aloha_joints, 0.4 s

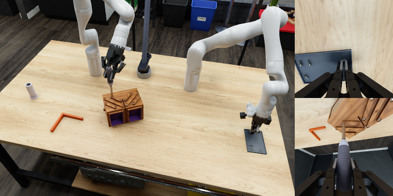R joints 34 11 -36 114 54 64 70, 396 -84 301, 64 -15 -75, 23 97 0, 29. L joints -73 50 -36 100 40 43 109, 360 693 28, 0 0 -100, -100 4 0, 2. Camera 1250 296 1046, -69 -15 -70, -22 98 1
[-1.271, 0.864, -0.622, 1.754, 0.702, 0.757, 1.896, 0.02, 0.593, 0.189, -0.621, 1.982, 0.950, 1.121, 1.216, 0.33]

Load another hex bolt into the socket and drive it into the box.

[-1.298, 0.836, -0.667, 1.732, 0.651, 0.825, 1.939, 0.01, 0.594, 0.196, -0.617, 1.999, 0.963, 1.106, 1.194, 0.00]
